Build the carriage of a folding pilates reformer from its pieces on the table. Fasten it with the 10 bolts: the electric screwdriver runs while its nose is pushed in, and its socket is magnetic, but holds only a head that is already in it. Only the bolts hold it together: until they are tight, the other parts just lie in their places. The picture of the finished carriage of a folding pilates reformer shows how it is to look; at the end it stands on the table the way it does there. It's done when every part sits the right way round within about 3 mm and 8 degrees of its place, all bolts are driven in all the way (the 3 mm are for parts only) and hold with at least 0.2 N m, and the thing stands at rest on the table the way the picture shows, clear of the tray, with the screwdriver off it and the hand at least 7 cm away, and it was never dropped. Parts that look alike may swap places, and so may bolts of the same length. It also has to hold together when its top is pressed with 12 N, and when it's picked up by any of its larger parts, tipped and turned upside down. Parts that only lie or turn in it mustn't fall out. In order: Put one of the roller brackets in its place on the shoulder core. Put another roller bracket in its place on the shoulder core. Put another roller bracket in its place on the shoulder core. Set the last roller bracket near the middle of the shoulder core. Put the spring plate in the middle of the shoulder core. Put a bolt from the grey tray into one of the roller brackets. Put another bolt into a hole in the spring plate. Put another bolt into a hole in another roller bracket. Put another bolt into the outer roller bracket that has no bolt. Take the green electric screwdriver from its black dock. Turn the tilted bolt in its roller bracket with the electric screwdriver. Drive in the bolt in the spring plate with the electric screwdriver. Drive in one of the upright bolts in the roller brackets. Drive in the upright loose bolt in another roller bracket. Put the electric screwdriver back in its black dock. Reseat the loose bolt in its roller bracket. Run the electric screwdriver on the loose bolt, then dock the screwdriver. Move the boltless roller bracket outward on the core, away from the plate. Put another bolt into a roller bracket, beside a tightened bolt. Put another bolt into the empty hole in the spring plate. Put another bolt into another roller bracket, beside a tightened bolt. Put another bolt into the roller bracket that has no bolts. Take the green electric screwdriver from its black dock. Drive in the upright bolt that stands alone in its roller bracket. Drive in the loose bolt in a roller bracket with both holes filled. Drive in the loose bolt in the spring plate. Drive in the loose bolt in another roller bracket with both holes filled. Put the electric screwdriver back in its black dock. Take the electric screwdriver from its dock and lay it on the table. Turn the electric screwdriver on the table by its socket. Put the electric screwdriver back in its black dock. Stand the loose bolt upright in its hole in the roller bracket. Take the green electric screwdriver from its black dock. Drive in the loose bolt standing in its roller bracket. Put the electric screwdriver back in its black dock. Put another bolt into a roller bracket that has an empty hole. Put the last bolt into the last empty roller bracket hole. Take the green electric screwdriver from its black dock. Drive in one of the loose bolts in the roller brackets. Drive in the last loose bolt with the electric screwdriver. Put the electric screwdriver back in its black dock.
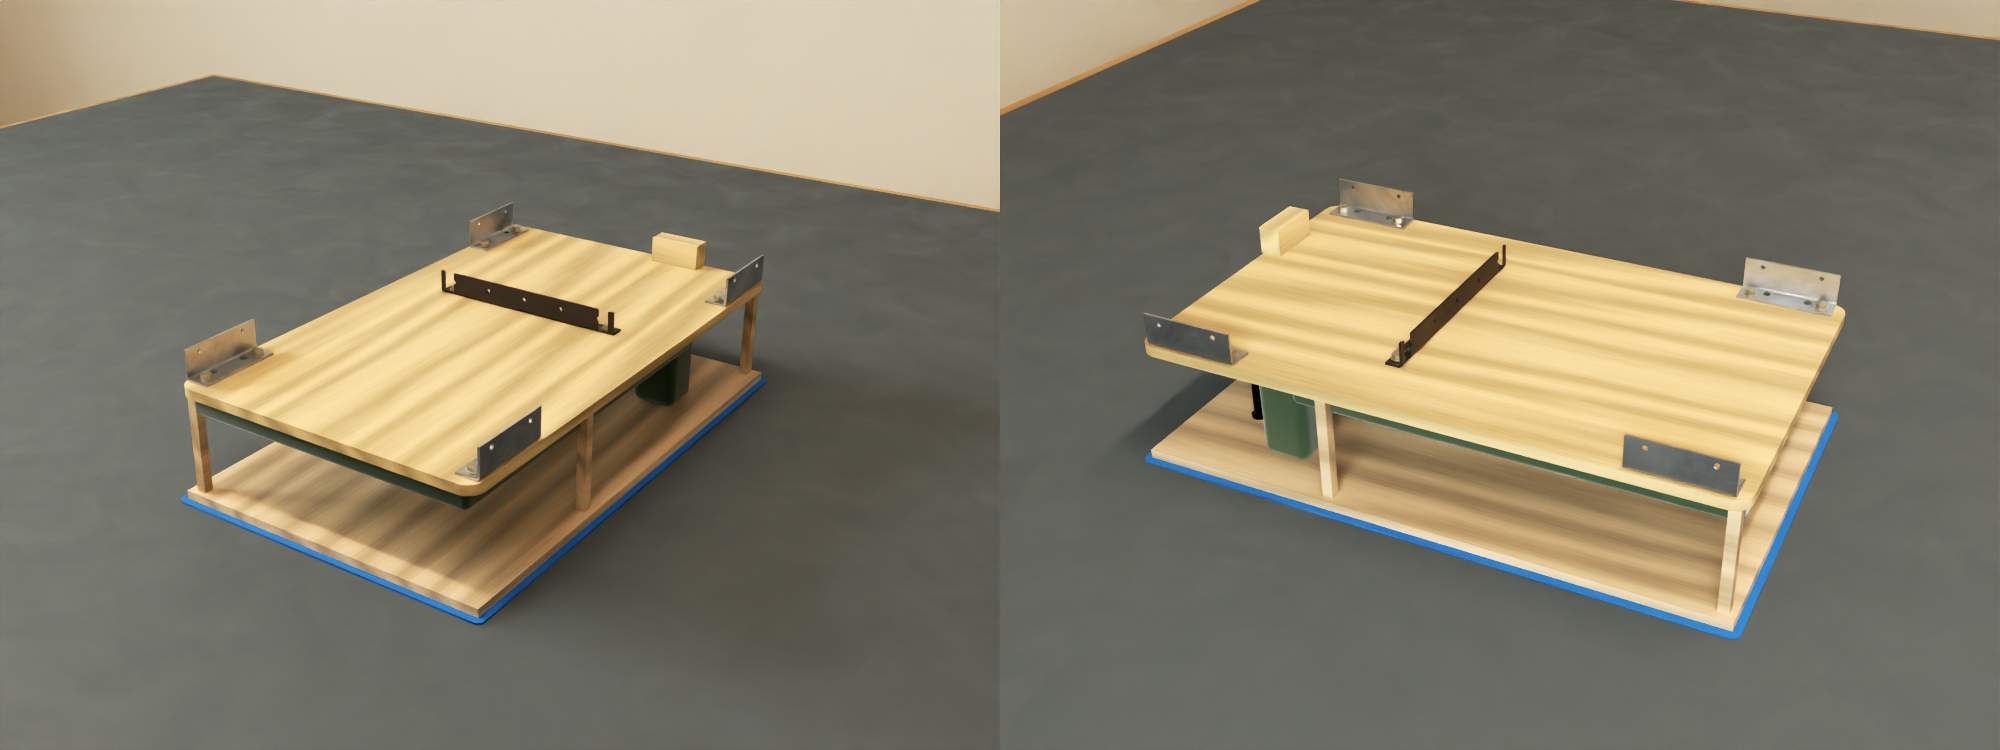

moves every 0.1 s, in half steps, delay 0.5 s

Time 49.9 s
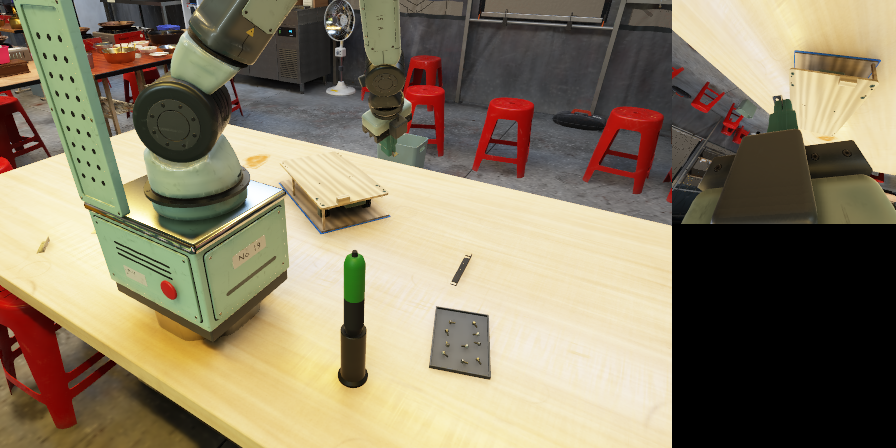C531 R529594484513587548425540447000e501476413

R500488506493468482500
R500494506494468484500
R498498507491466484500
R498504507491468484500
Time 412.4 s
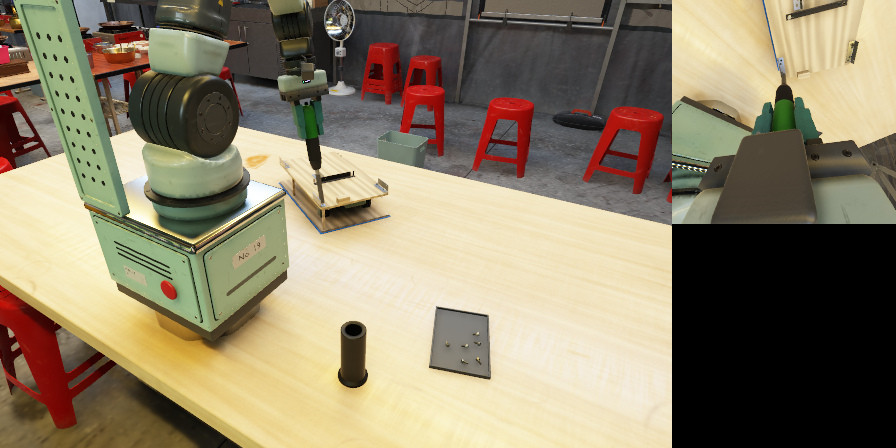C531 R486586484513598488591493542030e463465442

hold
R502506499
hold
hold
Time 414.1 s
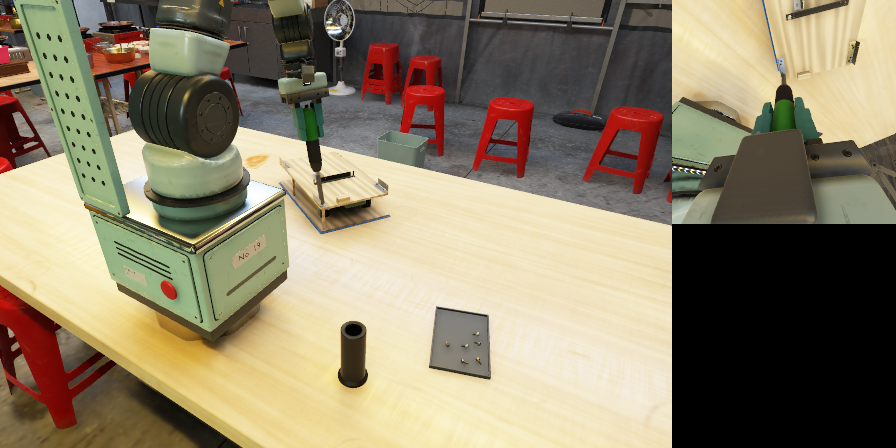C531 R486587484513598488591493542030e463466442

R509504492505500506500
R508504491507500505500
R508504491507500505500
R509504492505500506500
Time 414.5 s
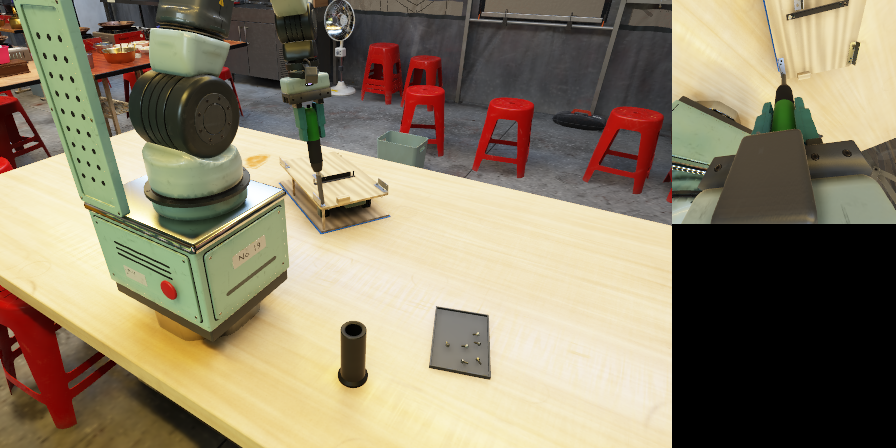C531 R488587483510599491590495542030e465465440

R511504491507502508500
R509504492505502506500
R506504492505500503500
R505506493503498503500
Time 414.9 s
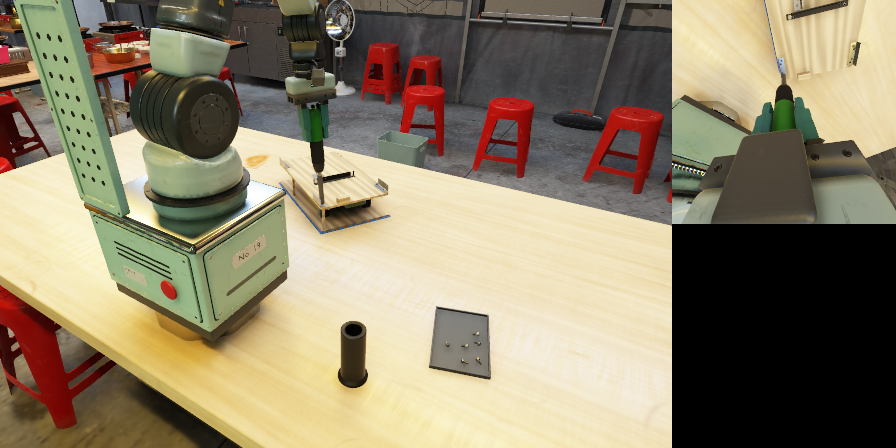C531 R489587481506600495591497542030e466464437

R505506496503500503500
R503506497
hold
hold
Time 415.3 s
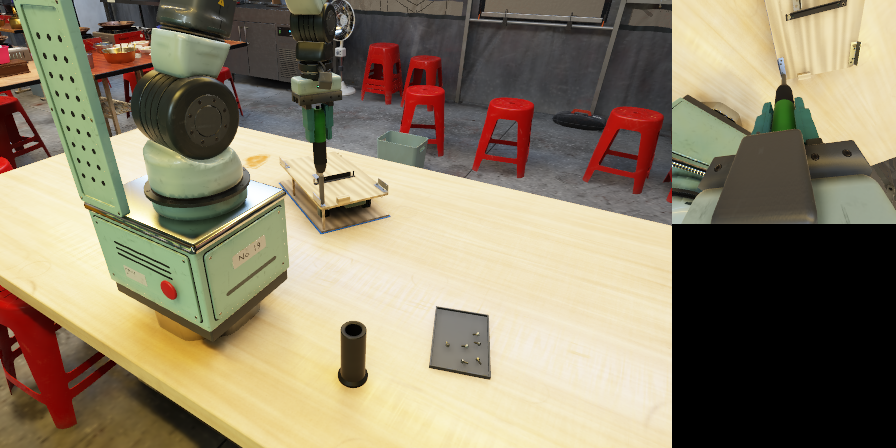C531 R491586480501600499591499542030e468464435

hold
hold
hold
hold
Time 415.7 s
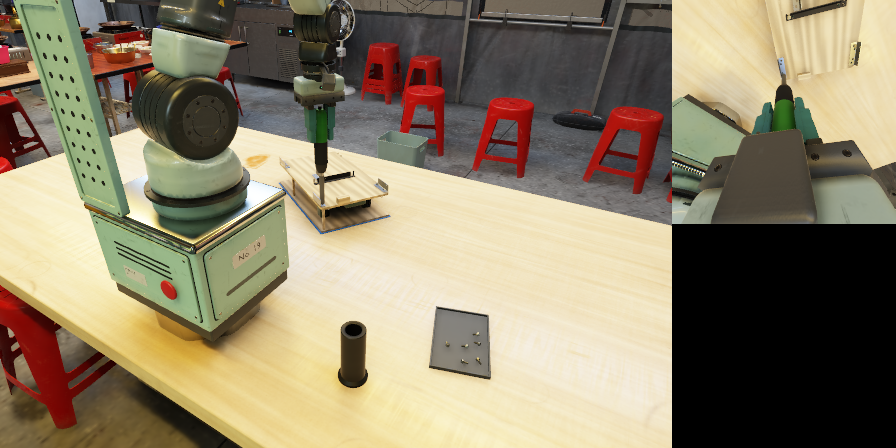C531 R491586480500600500591500542030e469464434

hold
hold
hold
hold
hold
hold
R502508499
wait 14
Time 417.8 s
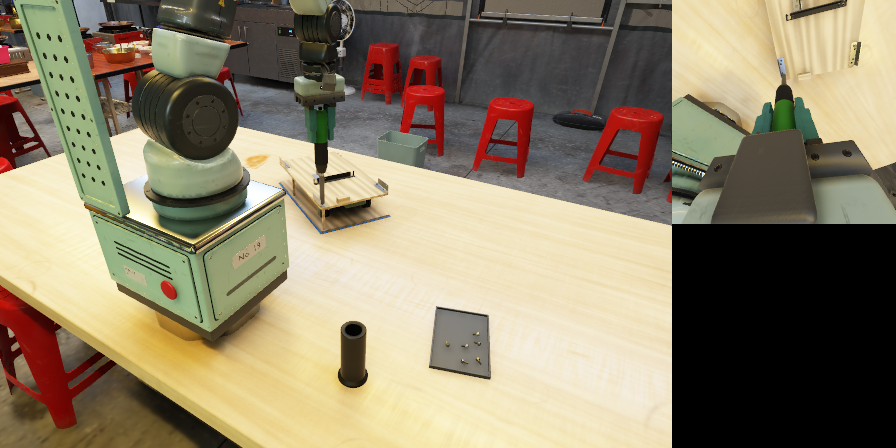C531 R492586480500600500591501542030e469464434

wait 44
R499506498
R499504498
R500502497
R502500499
hold
R499502498
R499502498
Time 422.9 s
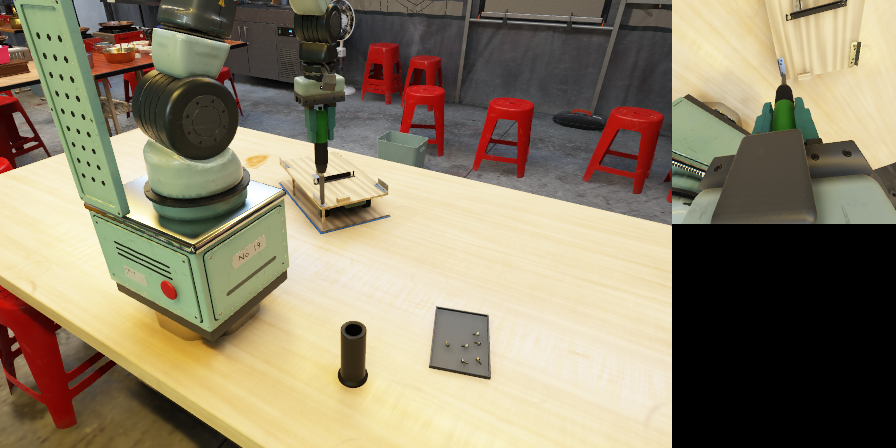C531 R491586480500600500591500541030e469464434

R499500498
hold
R499500498
hold
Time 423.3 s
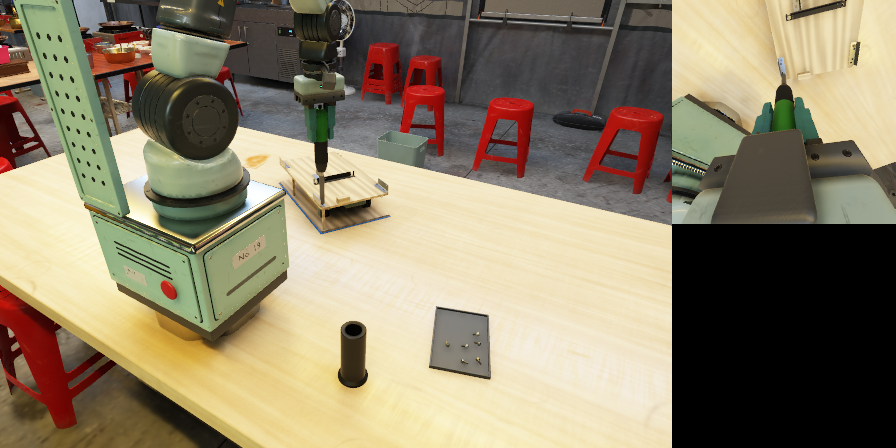C531 R492586480500600500591500542030e468464433

hold
R500500500
hold
R500498500
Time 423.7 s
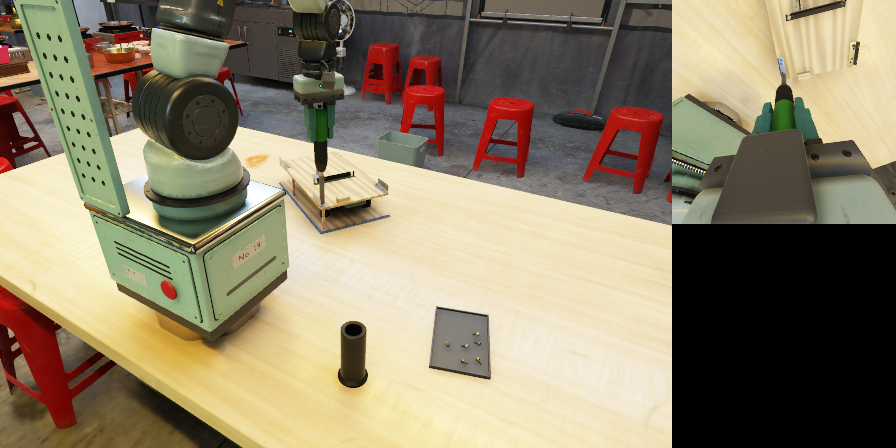C531 R491585479500600500591500542030e468463433

hold
R500500500
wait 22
R499500498
R497500500500500500500
R496500498502500499500
R493500498500500497500
R493500498502500496500
R492500497502500496500
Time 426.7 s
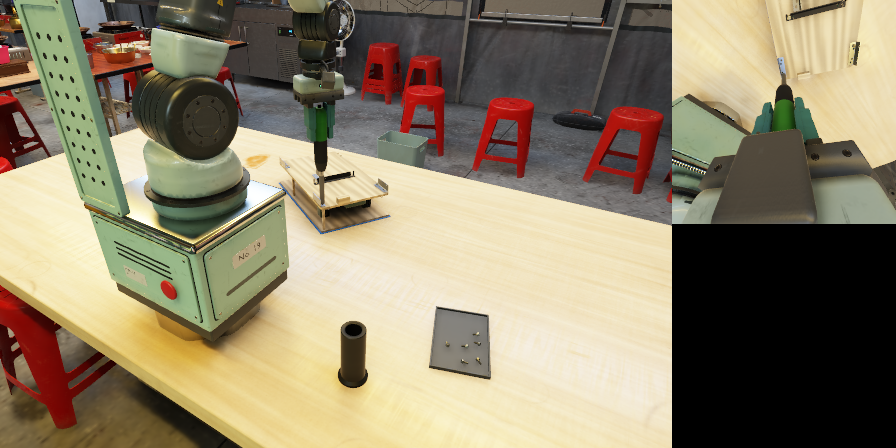C531 R491585480500600500591500542030e468463433

R492500497500500494500
R490500498502500493500
R492500497
R493500498500500497500
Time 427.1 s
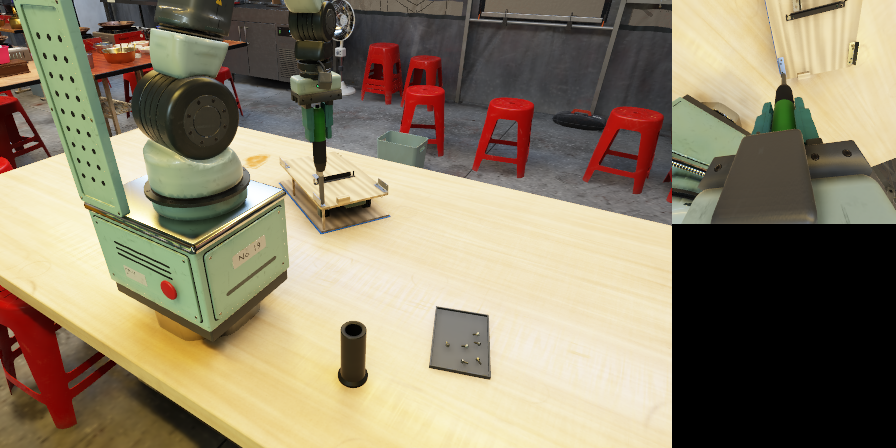C531 R490585479503600501591497542030e466463433

R496500498500500497500
R497500500
hold
hold
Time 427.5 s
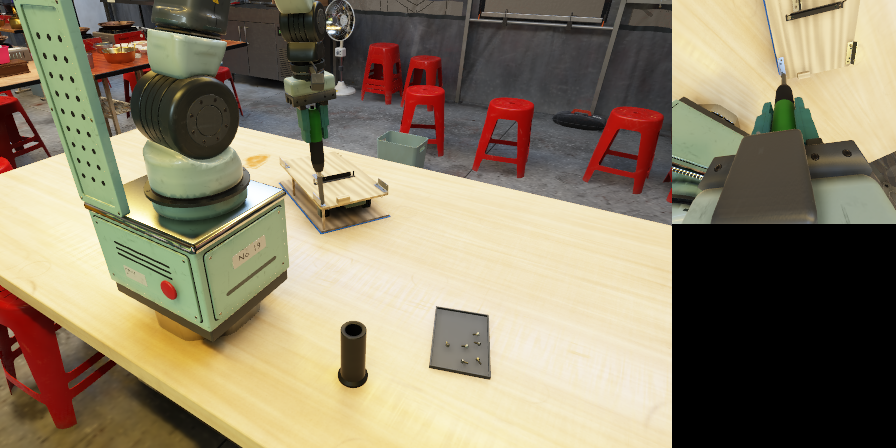C531 R488585479507600502591492542030e463462432

hold
hold
hold
hold
hold
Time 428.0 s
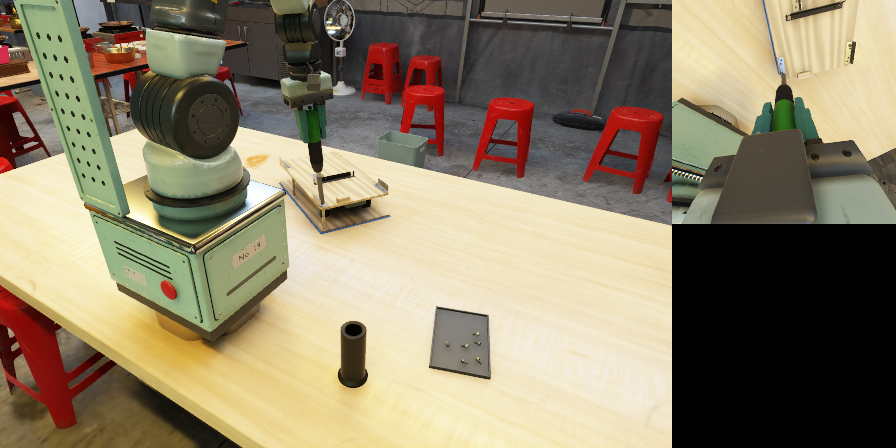C531 R488585479509600503590491542030e463462432

hold
hold
hold
hold
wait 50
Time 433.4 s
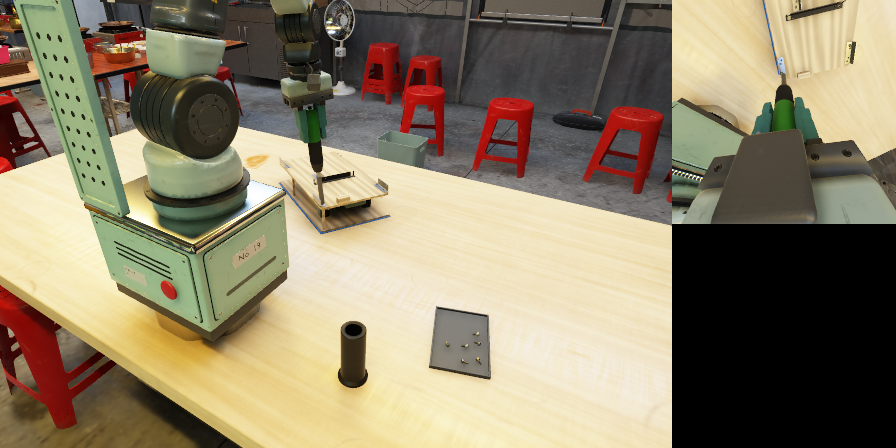C531 R488585479509600503590491542030e463462432

hold
hold
hold
hold
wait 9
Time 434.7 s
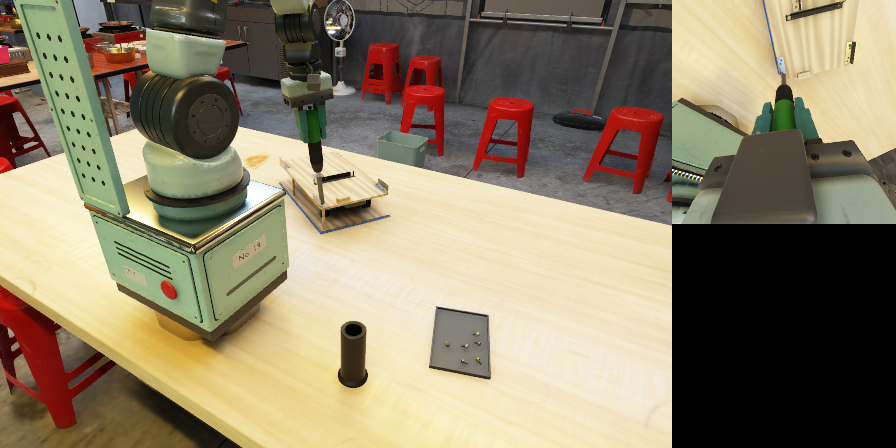C531 R488585479509600503590491542030e463462432

hold
hold
hold
hold
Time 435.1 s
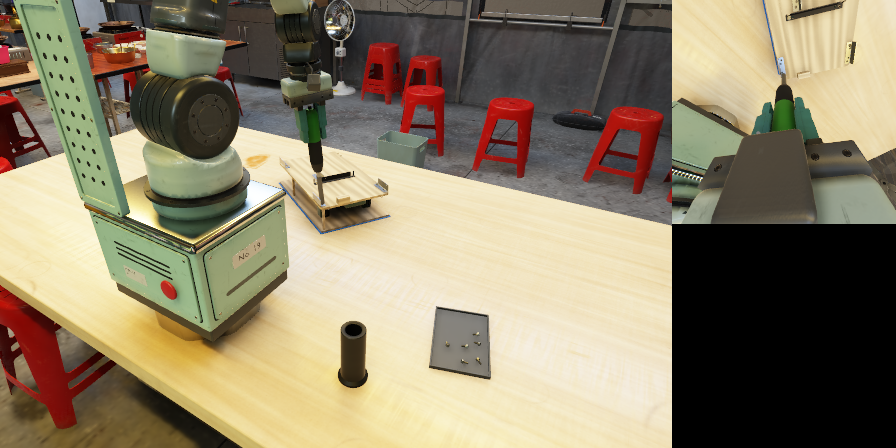C531 R488585479509600503590491542030e463462432

hold
hold
hold
hold
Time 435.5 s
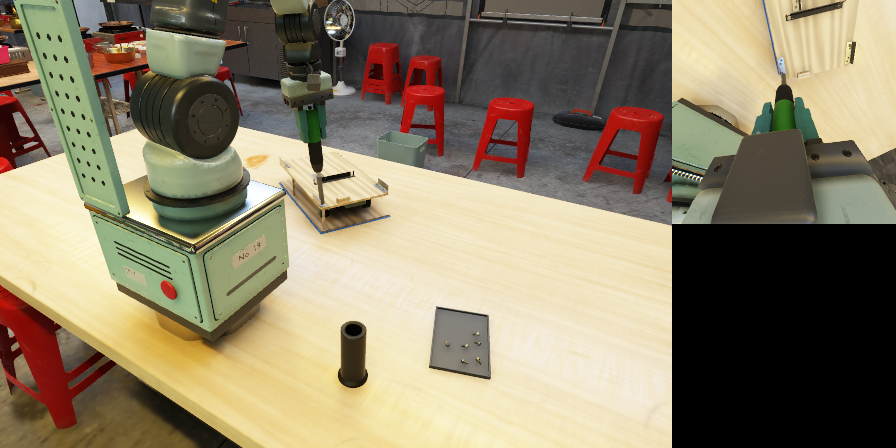C531 R488585479509600503590491542030e463462432

hold
hold
hold
hold
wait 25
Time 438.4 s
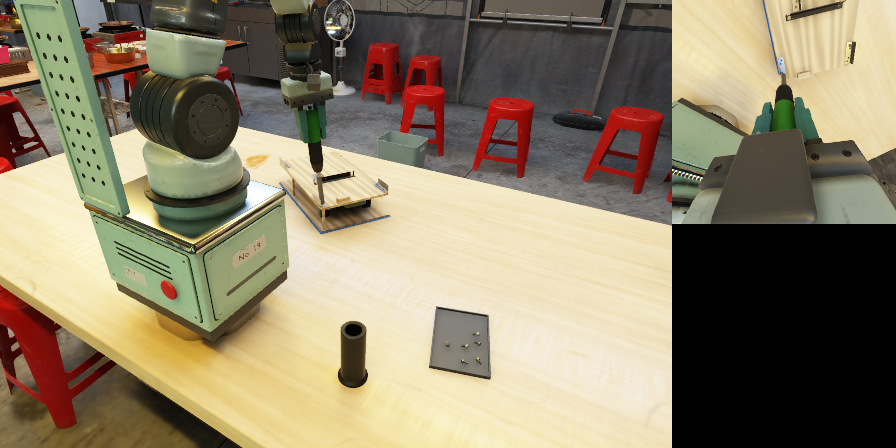C531 R488585479509600503590491542030e463462432

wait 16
R498500501
R498500504497500500500
R497500508493500498500
R496500514490500498500
R496500517489500499500
R496500517487500498500
R496500514490500498500
R496500511493500498500
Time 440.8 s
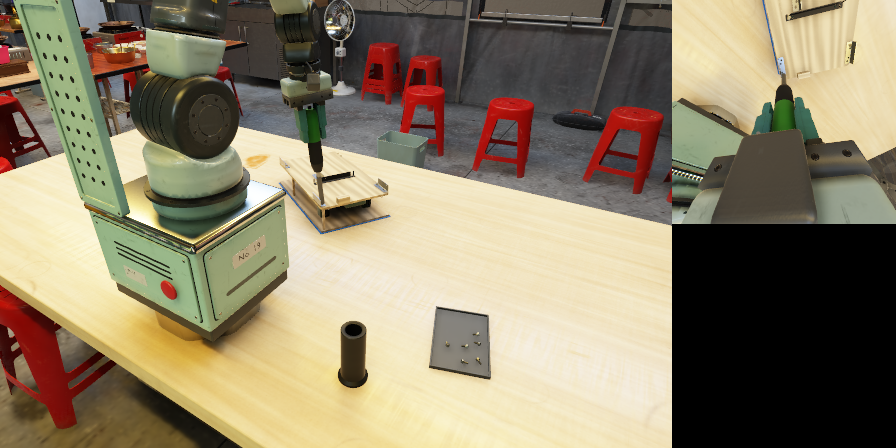C531 R488586479509600501590491542030e463462433

R498500507
hold
R500500500500500500500
hold
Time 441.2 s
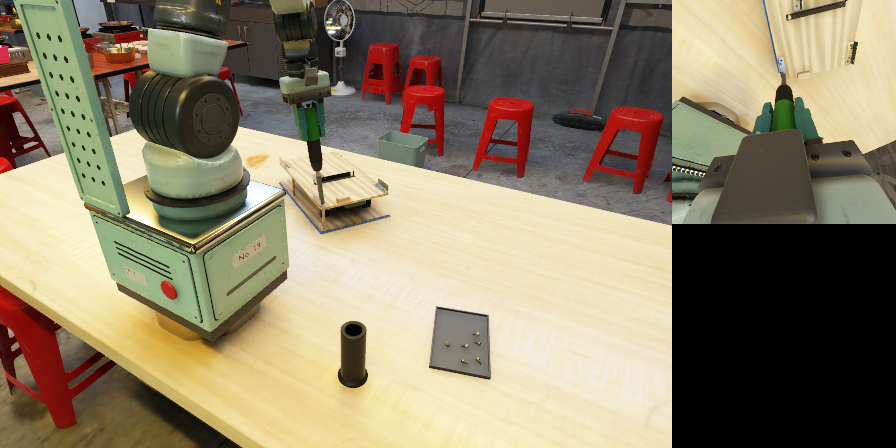C531 R487586482512599493590493542030e463464439

hold
hold
hold
hold
